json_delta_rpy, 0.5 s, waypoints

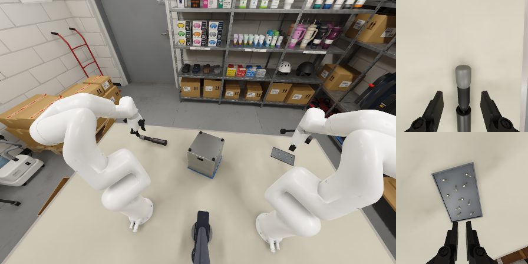R 500 -547 876, -6 -7 -100, 77 -64 -1, 12. L 546 512 852, 0 0 -100, 97 -22 0, 58. Camera -81 9 1568, 68 8 -73, 11 -99 0

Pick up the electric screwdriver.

{"right": {"position": {"x": -0.1, "y": -0.1, "z": 0.0}}, "left": {"position": {"x": 5.5, "y": 9.1, "z": -62.6}, "rotation": {"roll": -1.0, "pitch": 0.4, "yaw": 1.0}}}
